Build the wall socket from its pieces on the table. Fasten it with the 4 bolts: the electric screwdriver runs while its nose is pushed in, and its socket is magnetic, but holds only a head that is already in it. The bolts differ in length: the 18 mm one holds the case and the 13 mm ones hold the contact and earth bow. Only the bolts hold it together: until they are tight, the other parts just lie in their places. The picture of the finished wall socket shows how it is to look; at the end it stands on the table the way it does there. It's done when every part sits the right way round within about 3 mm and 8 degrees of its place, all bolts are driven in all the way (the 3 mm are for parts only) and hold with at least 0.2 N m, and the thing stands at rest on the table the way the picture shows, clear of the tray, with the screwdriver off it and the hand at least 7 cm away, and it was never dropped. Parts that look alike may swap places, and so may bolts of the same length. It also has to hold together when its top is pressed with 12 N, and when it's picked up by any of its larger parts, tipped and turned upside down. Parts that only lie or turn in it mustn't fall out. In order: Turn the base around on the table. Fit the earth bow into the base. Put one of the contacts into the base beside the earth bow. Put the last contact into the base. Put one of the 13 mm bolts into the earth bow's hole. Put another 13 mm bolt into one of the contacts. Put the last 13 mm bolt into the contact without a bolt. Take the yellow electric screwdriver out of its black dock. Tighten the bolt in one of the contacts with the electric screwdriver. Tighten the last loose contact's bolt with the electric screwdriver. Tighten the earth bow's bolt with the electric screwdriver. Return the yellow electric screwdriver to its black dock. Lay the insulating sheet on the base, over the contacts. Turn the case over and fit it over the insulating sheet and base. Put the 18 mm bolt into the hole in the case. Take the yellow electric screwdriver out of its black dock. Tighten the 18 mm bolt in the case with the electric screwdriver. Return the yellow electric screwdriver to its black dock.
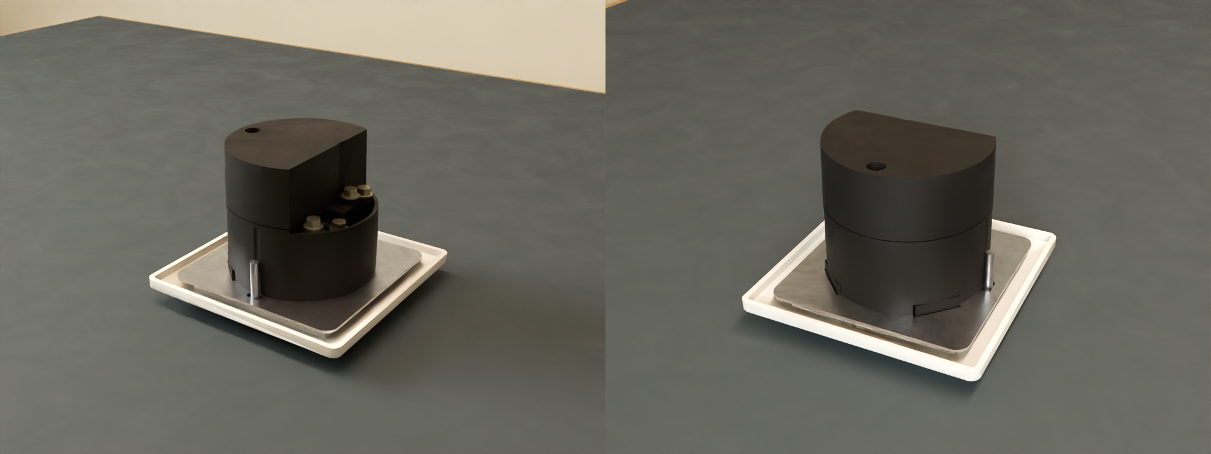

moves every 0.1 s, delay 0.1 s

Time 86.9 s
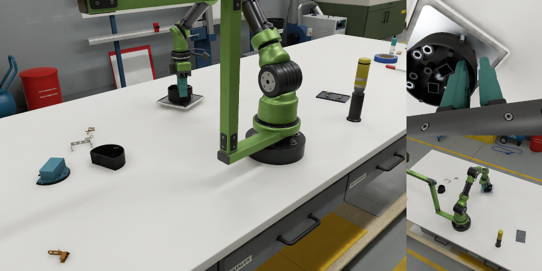C527 R477619562500600500527500404017e520516516

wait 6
R500500500500500500483
hold
hold
hold
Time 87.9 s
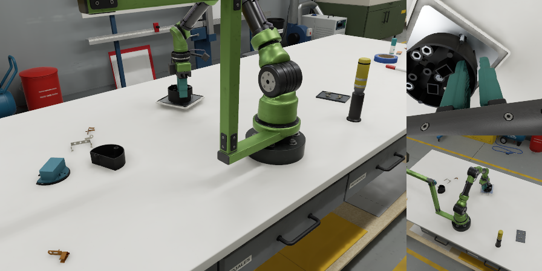C527 R477619562500600500527500404014e520516516

hold
hold
hold
R500498501
R500496500500500500500
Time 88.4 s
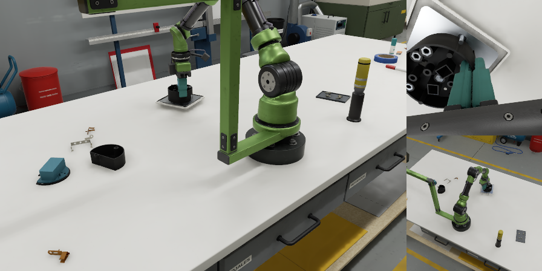C527 R477619562500600500525500403006e520516516

R498493500501505500500
R495492499501512500500
R492493498501522500500
R490495497500530500500
